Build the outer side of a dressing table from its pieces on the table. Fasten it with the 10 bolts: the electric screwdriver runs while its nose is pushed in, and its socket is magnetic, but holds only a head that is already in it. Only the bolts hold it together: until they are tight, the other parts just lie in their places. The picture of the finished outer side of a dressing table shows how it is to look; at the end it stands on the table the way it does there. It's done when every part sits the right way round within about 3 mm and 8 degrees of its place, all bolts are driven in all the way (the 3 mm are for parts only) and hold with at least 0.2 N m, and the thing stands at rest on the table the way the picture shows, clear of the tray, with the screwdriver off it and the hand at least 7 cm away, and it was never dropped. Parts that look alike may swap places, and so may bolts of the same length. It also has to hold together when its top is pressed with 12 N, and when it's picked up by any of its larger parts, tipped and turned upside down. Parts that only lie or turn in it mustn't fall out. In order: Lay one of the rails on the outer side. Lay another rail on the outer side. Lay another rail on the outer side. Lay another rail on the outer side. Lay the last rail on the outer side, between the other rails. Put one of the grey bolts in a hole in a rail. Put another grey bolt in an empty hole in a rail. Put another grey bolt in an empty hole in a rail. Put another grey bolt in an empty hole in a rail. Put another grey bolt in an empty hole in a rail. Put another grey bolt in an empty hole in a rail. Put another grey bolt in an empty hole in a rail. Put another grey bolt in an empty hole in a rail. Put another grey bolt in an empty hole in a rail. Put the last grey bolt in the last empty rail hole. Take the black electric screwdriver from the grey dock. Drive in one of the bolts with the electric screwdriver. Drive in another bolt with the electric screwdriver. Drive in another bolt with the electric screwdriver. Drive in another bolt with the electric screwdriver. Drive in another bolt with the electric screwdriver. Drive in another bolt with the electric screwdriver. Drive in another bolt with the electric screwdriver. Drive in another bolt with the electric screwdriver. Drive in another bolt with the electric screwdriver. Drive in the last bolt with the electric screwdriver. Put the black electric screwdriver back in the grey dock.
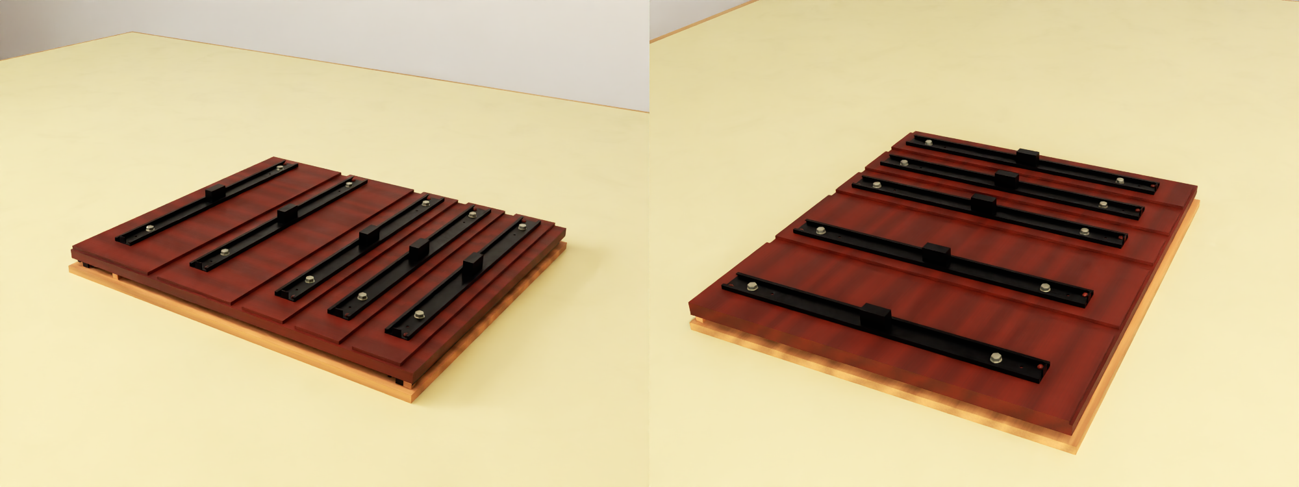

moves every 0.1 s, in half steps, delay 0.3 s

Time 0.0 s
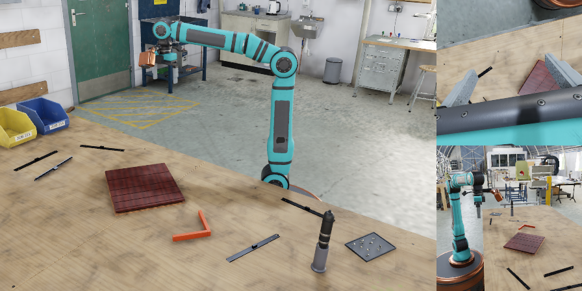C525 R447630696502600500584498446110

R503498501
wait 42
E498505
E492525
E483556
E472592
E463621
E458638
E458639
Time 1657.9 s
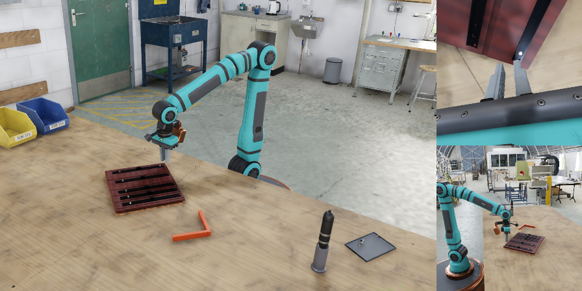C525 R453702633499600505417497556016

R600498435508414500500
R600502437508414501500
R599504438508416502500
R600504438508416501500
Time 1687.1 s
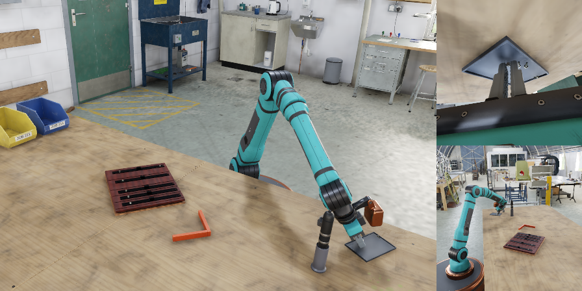C525 R634712515554584501498499600007

R523494502506586513500
R525496503507586512500
R524496505510586510500
R522496506512584509500
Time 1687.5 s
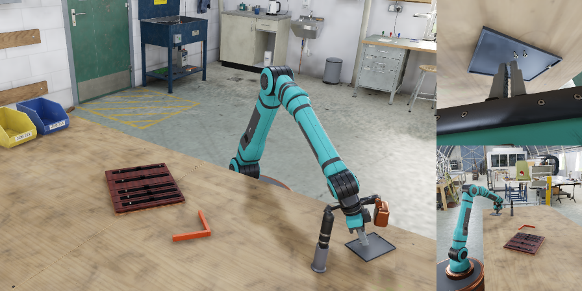C525 R638711515544589484538498593007

R521496507514584509500
R524496509514586508500
R524494510515588507500
R523496513516588503500
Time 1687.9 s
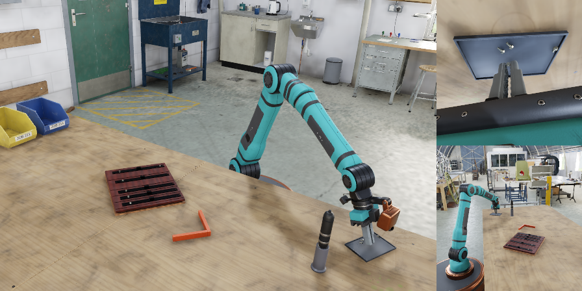C525 R641711515525593472578498563007

R523496513516588501500
R524496514518588499500
R527496517518588497500
R528496515518588494500
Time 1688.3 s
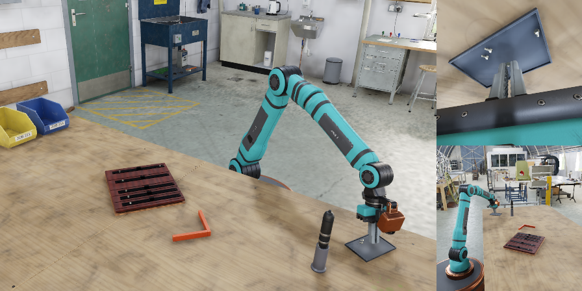C525 R645711517505596472599499516007

R528496514517588492500
R530496512516586492500
R531498511515580490500
R528498512512570489500
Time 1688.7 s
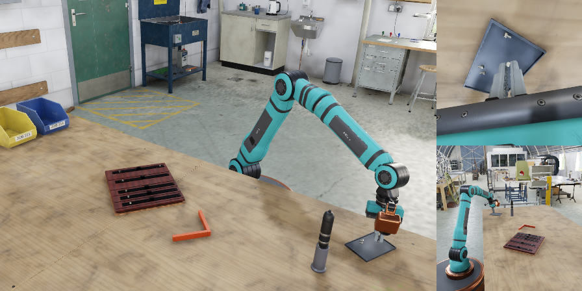C525 R649710519494598482594499465007

R522498510508556490500
R517494508505540494500
R511494506504526495500
R507498504502516497500
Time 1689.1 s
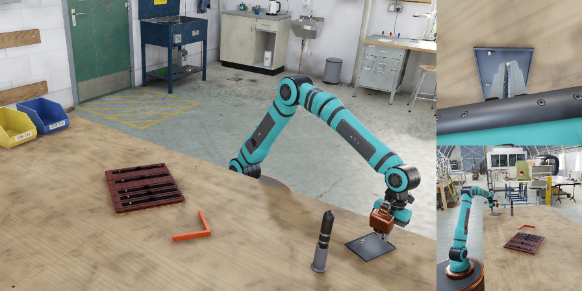C525 R654710520493600493567500425007

R502500504502510497500
R501502503
hold
hold
